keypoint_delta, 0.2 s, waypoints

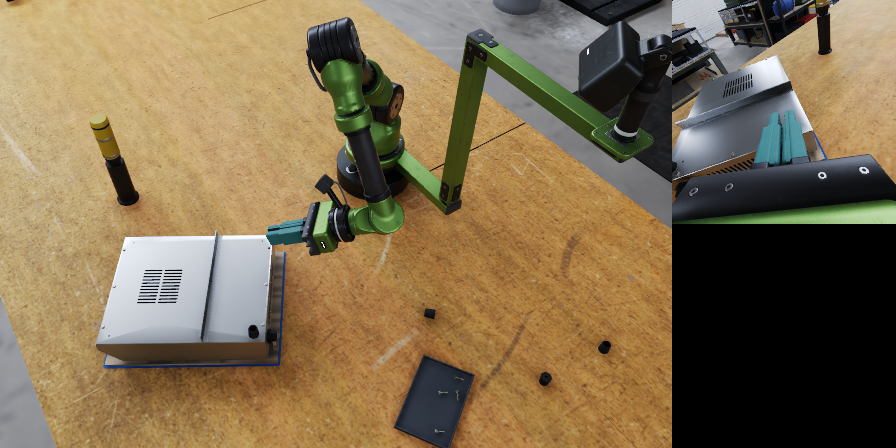R -122 890 748, -93 34 10, 14 10 98, 6. Camera 997, 0 75 66, 100 1 0

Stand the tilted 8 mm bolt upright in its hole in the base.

R492481496515534516517535503
